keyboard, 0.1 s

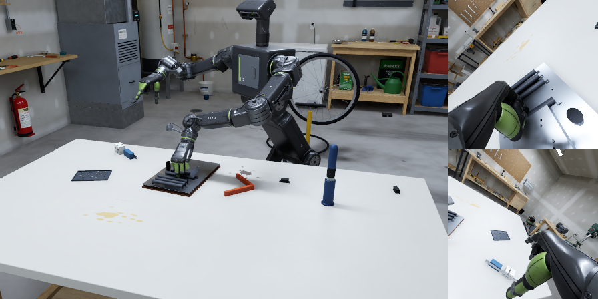R -367 458 1838, -22 94 -26, -62 -34 -70, 72, tips 15 -12 123, 15 106 123, 6 43 75, -10 40 66, -21 39 59. L -184 686 1479, 0 100 0, 37 0 93, 0, tips 21 -44 80, 17 -48 124, 6 -44 74, -10 -41 66, -22 -39 60. Base. Camera 1476, 0 36 93, 100 0 0

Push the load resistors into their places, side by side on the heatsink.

-
